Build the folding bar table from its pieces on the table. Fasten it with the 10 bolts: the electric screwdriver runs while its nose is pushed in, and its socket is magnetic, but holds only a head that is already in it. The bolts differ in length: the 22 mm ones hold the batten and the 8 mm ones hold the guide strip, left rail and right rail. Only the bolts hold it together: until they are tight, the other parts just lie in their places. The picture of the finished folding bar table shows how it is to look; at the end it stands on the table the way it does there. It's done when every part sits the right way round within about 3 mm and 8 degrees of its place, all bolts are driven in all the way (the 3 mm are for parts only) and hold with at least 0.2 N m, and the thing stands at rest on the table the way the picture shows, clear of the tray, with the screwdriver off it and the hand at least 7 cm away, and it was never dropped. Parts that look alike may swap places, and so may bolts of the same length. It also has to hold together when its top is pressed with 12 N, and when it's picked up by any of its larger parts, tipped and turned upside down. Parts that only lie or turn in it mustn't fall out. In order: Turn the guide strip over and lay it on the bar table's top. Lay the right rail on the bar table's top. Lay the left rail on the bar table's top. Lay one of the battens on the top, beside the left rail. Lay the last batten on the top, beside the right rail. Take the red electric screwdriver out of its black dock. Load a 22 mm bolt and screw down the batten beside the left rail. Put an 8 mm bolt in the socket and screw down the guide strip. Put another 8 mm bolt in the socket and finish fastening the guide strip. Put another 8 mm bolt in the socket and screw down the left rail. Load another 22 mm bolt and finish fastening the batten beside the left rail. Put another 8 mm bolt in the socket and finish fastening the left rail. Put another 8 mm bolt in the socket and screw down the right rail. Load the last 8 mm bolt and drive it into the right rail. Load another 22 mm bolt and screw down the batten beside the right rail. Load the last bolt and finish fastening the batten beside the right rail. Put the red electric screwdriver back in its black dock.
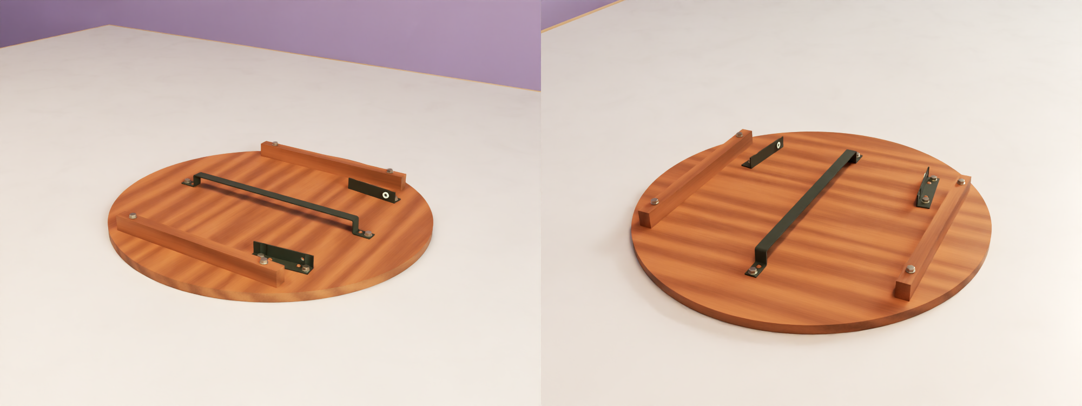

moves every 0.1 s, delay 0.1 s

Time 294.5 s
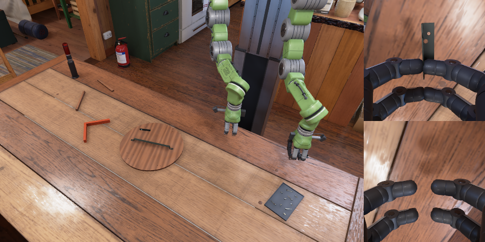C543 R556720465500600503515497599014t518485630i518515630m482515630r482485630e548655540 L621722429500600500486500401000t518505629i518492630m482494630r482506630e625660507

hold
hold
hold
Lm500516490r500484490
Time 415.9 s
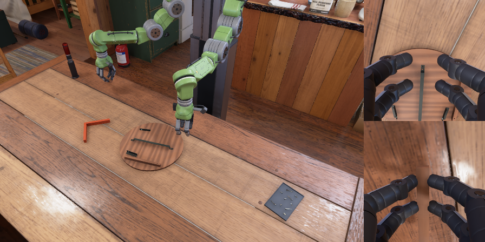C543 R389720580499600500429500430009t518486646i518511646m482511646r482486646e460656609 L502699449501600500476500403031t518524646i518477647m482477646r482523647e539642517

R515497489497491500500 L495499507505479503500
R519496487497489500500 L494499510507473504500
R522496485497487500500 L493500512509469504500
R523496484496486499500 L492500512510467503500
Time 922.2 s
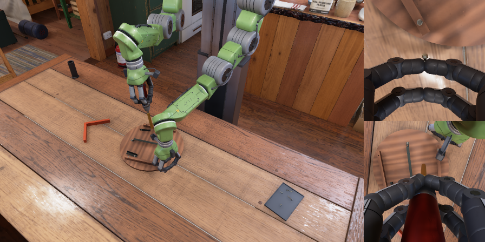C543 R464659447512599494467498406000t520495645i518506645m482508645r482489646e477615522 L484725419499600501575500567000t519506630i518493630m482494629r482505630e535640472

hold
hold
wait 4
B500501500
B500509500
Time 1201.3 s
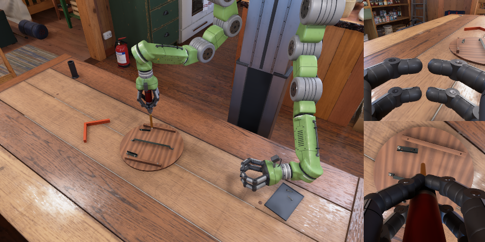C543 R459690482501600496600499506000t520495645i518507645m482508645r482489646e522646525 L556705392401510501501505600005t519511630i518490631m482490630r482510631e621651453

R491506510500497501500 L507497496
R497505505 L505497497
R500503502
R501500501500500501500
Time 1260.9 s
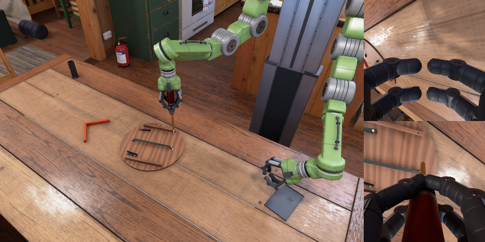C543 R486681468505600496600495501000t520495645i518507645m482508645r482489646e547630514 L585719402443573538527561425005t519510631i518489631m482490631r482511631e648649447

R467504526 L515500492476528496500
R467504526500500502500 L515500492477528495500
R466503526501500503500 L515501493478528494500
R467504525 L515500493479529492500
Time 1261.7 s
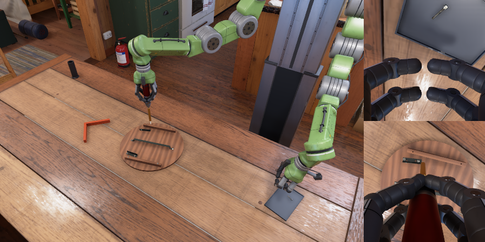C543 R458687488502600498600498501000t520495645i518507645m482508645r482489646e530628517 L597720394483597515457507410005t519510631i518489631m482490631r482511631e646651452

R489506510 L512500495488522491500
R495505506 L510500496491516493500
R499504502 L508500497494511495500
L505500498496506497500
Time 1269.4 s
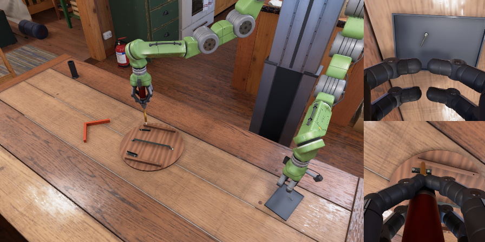C543 R453693493501600498600499501000t520495645i518507645m482508645r482489646e527630519 L602721392500600499430500429005t519510631i518489631m482490631r482511631e645652457

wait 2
R502499500
R502500500
R502502500
R501503501
R501502501
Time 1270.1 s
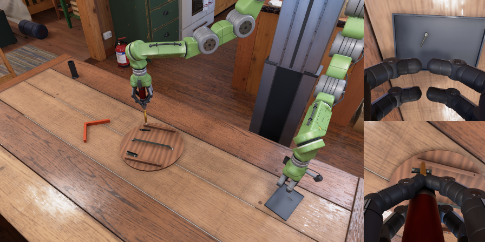C543 R453694493501600498600499501000t519495645i518507645m482508645r482489646e527630519 L602721392500600499430500429005t519510631i518489631m482490631r482511631e645652457

R501500500
R502499500
hold
hold
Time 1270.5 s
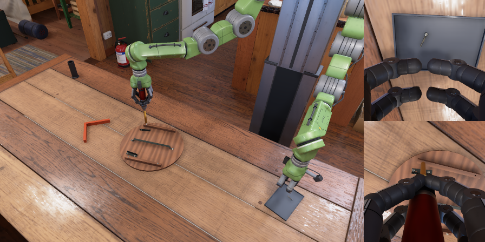C543 R453695493501600498600499501000t520495645i518507645m482508645r482489646e527631519 L602721392500600499430500429005t519510631i518489631m482490631r482511631e645652457

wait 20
R502500500
R502502500
R502503500
R501502501
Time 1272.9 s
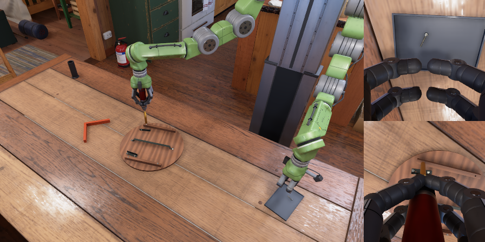C543 R453696493501600498600499501000t520495645i518507645m482508645r482489646e527631519 L602721392500600499430500429005t519510631i518489631m482490631r482511631e645652457

R502502501
R502503501
hold
R502503500
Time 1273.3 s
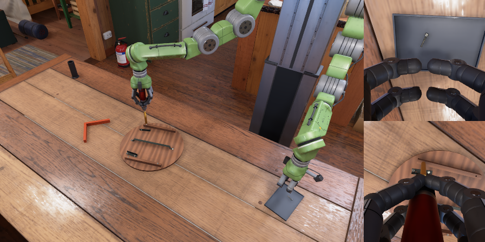C543 R453696493501600498600500501000t520495645i518507645m482508645r482489646e526631519 L603721392500600499430500429005t519510631i518489631m482490631r482511631e645652457

R502503500
hold
R502503501
hold
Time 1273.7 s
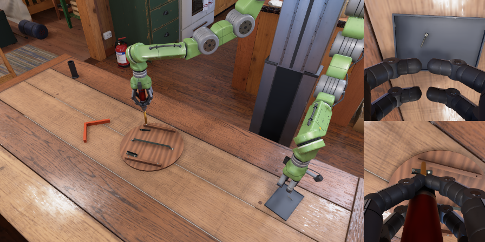C543 R453696492500600498600500501000t520495645i518506645m482508645r482489646e526631519 L603721392500600499430500429005t519510631i518489631m482490631r482511631e645652457

hold
R503503502
hold
R502503502
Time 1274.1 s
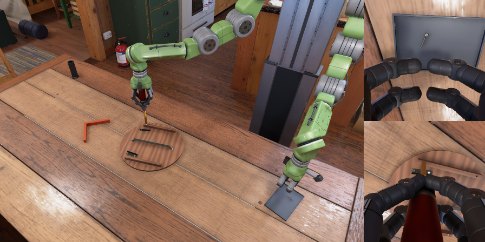C543 R453696493500600498600500501000t520495645i518506645m482508645r482489646e527631519 L603721392500600499430500429005t519510631i518489631m482490631r482511631e645652457

hold
hold
R501503501
hold
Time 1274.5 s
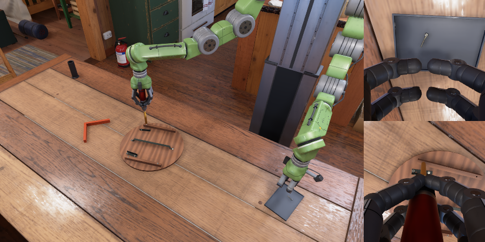C543 R453697493500600498600500501000t520495645i518506645m482508645r482489646e527631519 L603721392500600499430500429005t519510631i518489631m482490631r482511631e645652457

hold
R502503500
hold
hold
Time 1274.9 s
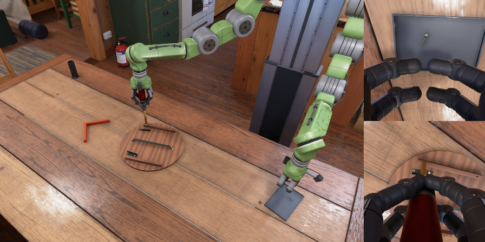C543 R452697493500600498600500501000t520495645i518506645m482508645r482489646e526631519 L603721392500600499430500429005t519510631i518489631m482490631r482511631e645652457

hold
R503503501
hold
hold
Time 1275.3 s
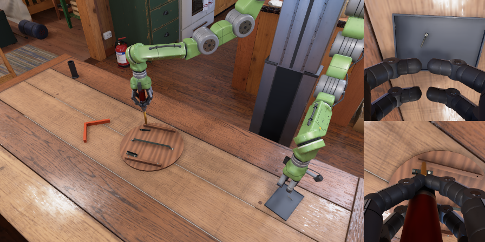C543 R453697493500600498600500501000t520495645i518506645m482508645r482489646e526631519 L603721392500600499430500429005t519510631i518489631m482490631r482511631e645652457

hold
hold
hold
R502503501
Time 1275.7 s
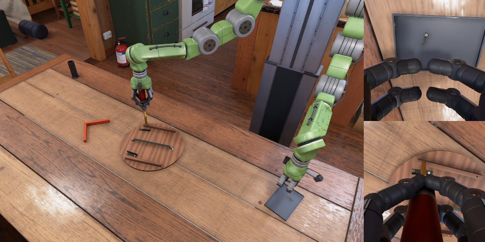C543 R453697493500600498600500501000t520495645i518506645m482507645r482489646e526631519 L603721392500600499430500429005t519510631i518489631m482490631r482511631e645652457

hold
R503503501501500500500
hold
R502503501
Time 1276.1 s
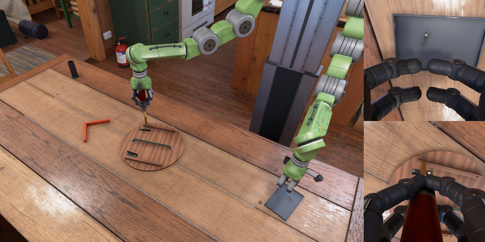C543 R453697493500600498600500501000t520495645i518506645m482508645r482489646e526631519 L603721392500600499430500429005t519510631i518489631m482490631r482511631e645652457

hold
L501499501
hold
R503503501
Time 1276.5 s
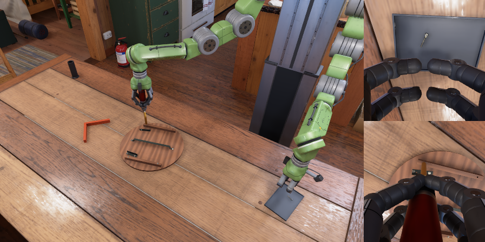C543 R453697493500600499600500501000t520495645i518506645m482508645r482489646e526631519 L603721392500600499430500429005t519510631i518489631m482490631r482511631e645652457

hold
hold
R502503501
hold
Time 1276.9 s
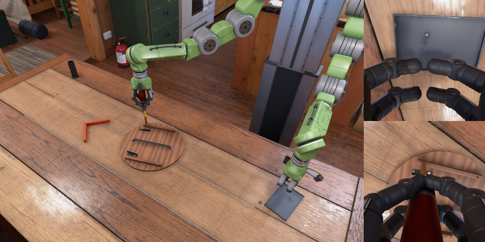C543 R453697492500600499600500501000t520495645i518506645m482508645r482489646e527631519 L603721392500600499430500429005t519510631i518489631m482490631r482511631e645652457

hold
hold
hold
R502503501
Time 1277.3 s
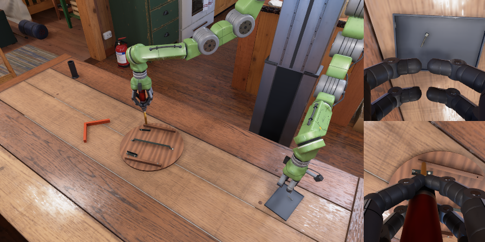C543 R453697492500600499600500501000t520495645i518506645m482508645r482489646e526631519 L603721392500600499430500429005t519510631i518489631m482490631r482511631e645652457

hold
hold
R502504501
hold
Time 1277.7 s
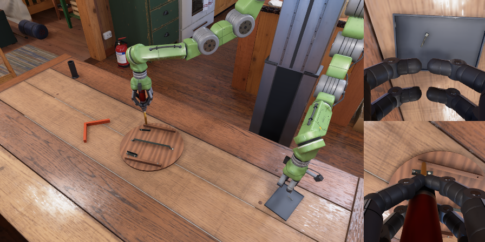C543 R453697492500600499600500501000t520495645i518506645m482508645r482489646e526631519 L603721392500600499430500429005t519510631i518489631m482490631r482511631e645652457

hold
hold
hold
hold
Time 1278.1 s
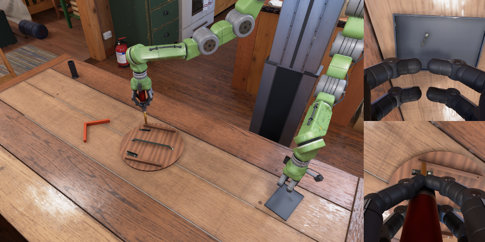C543 R453698492500600499600500501000t520495645i518506645m482508645r482489646e526631519 L603721392500600499430500429005t519510631i518489631m482490631r482511631e645652457

R503503502501501500500
hold
R502503501
R502503501
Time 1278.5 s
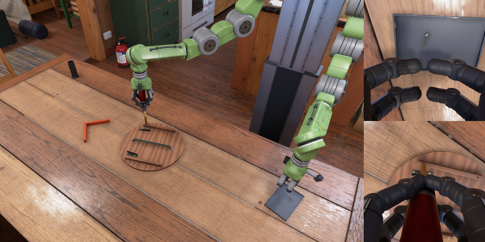C543 R453698493500600499600500500000t520495645i518506645m482508645r482489646e527631518 L603721392500600499430500429005t519510631i518489631m482490631r482511631e645652457

hold
hold
hold
hold
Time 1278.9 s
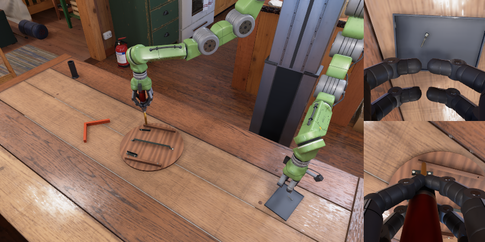C543 R453698492500600499600500500000t520495645i518506645m482508645r482489646e527631518 L603721392500600499430500429005t519510631i518489631m482490631r482511631e645652457

hold
R502503502
R502504502
hold
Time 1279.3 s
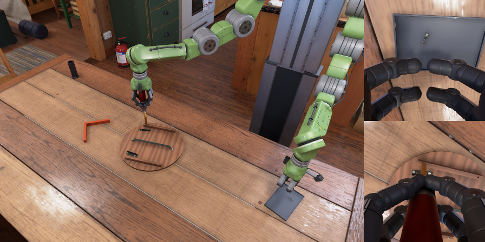C543 R453698492500600499600500500000t520495645i518506645m482508645r482489646e527631518 L603721392500600499430500429005t519510631i518489631m482490631r482511631e645652457

R503504501
hold
R502504501
hold
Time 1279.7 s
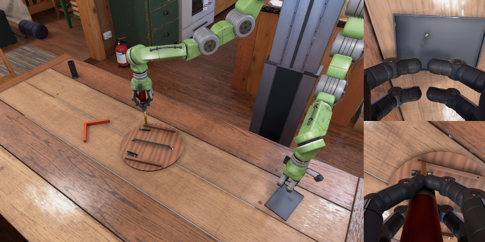C543 R453698492500600499600500500000t520495645i518506645m482508645r482489646e527631518 L603721392500600499430500429005t519510631i518489631m482490631r482511631e645652457

hold
hold
hold
hold
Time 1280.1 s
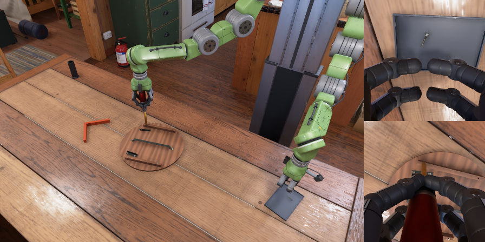C543 R453698493500600499600500501000t520494645i518507645m482508645r482490646e526631518 L603721392500600499430500429005t519510631i518489631m482490631r482511631e645652457

hold
hold
hold
hold
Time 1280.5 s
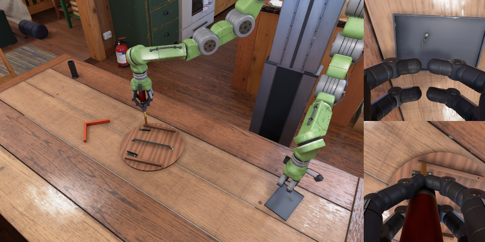C543 R453698493500600500600500500000t520494645i518507645m482508645r482490646e526631518 L603721392500600499430500429005t519510631i518489631m482490631r482511631e645652457

hold
hold
hold
hold
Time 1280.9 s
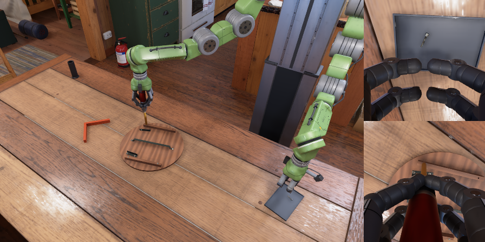C543 R453698493500600500600500500000t520494645i518507645m482508645r482490646e526631518 L603721392500600499430500429005t519510631i518489631m482490631r482511631e645652457

hold
R503502501500500500500
R504500500501500501500
R506499498502500503500
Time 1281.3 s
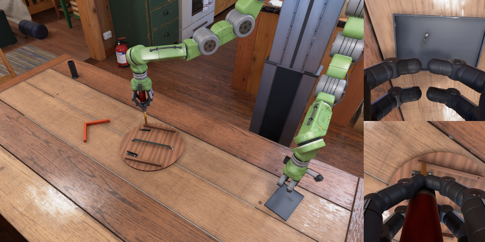C543 R453698493500600500600500500000t520494645i518507645m482508645r482490646e527631518 L603721392500600499430500429005t519510631i518489631m482490631r482511631e645652457

R510499496504500505500
R514500493506500508500
R517501491508500510500
R518502490508500511500
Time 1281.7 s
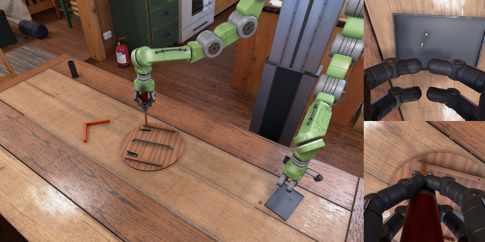C543 R455698491493600505600507501000t520495645i518507645m482508645r482490646e533635517 L602721392500600499430500429005t519510631i518489631m482490631r482511631e645652457

R517503489508500512500
R516503490508500511500
R514503491507500509500
R511501493505500507500
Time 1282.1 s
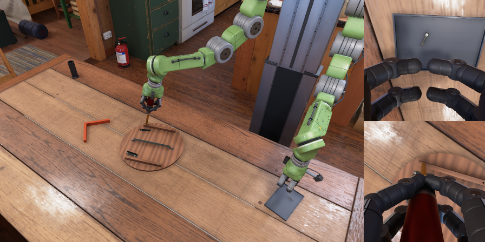C543 R461699487476596516597523502000t520495645i518507645m482507645r482490646e544641516 L603721392500600499430500429005t519510631i518489631m482490631r482511631e645652457

R508499495504500505500
R505495497502500503500
R504492499501500502500
R503490500
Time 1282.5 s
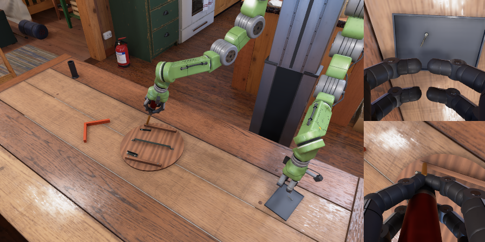C543 R464698485469593522595531504000t520495645i518507645m482507645r482490646e548643515 L603721392500600499430500429005t519510631i518489631m482490631r482511631e645652457

R502489500
R501489500e498501498
R501492500
R501495500
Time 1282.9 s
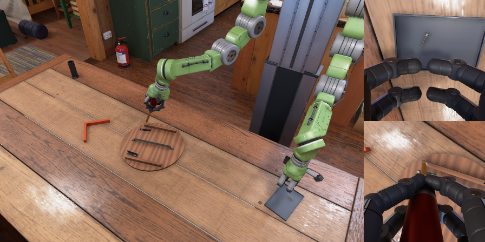C543 R465695485468592522595532504000t520495645i518507645m482507645r482490646e548643515 L603721392500600499430500429005t519510631i518489631m482490631r482511631e645653457

hold
hold
R501498501
hold
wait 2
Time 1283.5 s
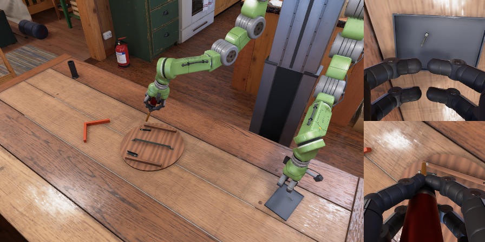C543 R464694485469592522595531504000t520495645i518507645m482507645r482490646e548643515 L603721392500600499430500429005t519510631i518489631m482490631r482511631e645653457

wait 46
R502497500
R502495500 L501500500
R505492498 L501501500
R510490494499500499500 L501502501
R516488489499500498500 L502504501
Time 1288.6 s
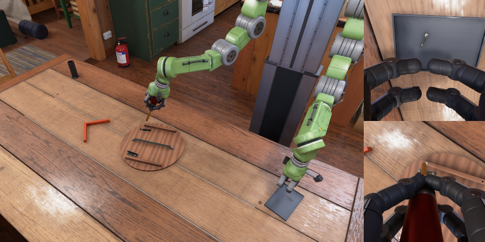C543 R465693484469592522595531504000t520495645i518507645m482507645r482490646e548643515 L603722392500600500430500429005t519510631i518489631m482490631r482511631e645653457

R524486484498500496500 L502505501
R532484479497500495500 L501505500
R538485474496500494500 L501505500
R541487471496500494500 L501506501
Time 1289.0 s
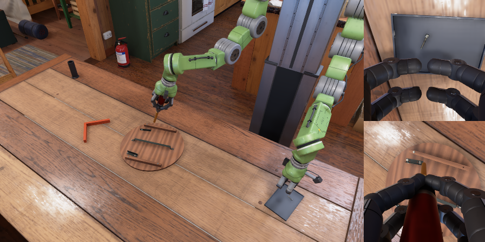C543 R476687476473595518596526503000t520495645i518507645m482507645r482490646e551641514 L603724392500600500430500429005t519510631i518489631m482490631r482511631e645653457

R543487470496500493500 L501506501500499501500
R544487470496501493500 L501506501
R544487470496501493500 L502506501
R544488470496500493500 L501506501
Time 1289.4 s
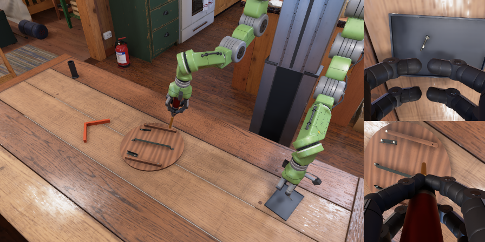C543 R494683464482597513598518501000t520495645i518507645m482507645r482490646e556638512 L603727392500600500431500428005t519510631i518489631m482490631r482511631e645654456

R543488469496500492500 L500505500
R543488470496500492500 L500504500
R543488470495500493500 L500503501
R543488470495500493500 L501503501
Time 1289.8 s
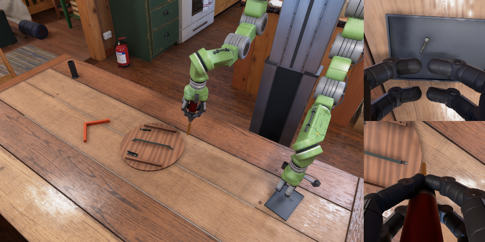C543 R511678451491599507600509501000t520495645i518507645m482507645r482490646e560632509 L603729391499600500431499428005t519510631i518489631m482490631r482511631e645654456

R543488470496500493500 L501503501
R544487470496500493500 L501503501
R544487470495500493500 L500503501
R543487470495500493500 L500502501
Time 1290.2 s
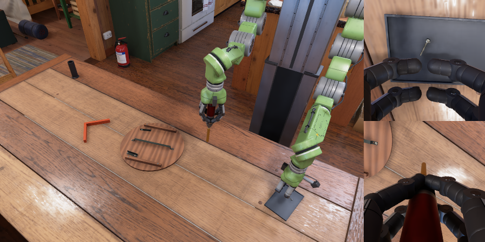C543 R529674438500600502600500500000t520495645i518507645m482507645r482490646e563627505 L603731392499600500431500428005t519510631i518489631m482490631r482511631e645654456

R542488471495500493500e505493485 L501502501
R539488474496500493500 L501502501
R533490478497500494500 L500502501
R525491482497500496500 L500501501
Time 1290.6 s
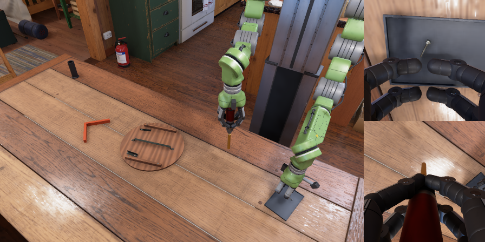C543 R546670426509600496600491501000t520495645i518507645m482507645r482490646e566624500 L603732392499600500431499428005t519510631i518489631m482490631r482511631e645655456

R517494488498500497500
R510495494
R505497498499500499500 L500499501
hold
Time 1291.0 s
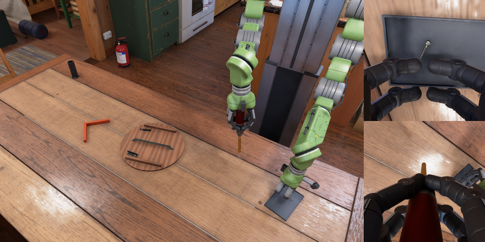C543 R553668421512599494599488501000t520495645i518507645m482507645r482490646e567622496 L603732392499600500431499428005t519510631i518489631m482490631r482511631e645655456

hold
hold
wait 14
L501500501
L501501500
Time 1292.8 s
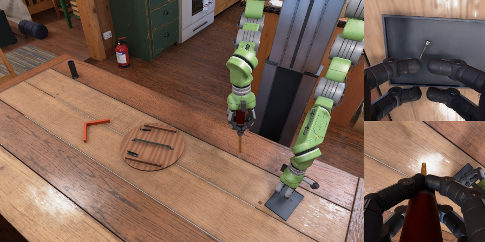C543 R553668421513599494599488501000t520495645i518507645m482507645r482490646e567622496 L603732391499600500431499428005t519510631i518489631m482490631r482511631e645655456

L502503499
L503506497
L505508497500500499500
L504508497
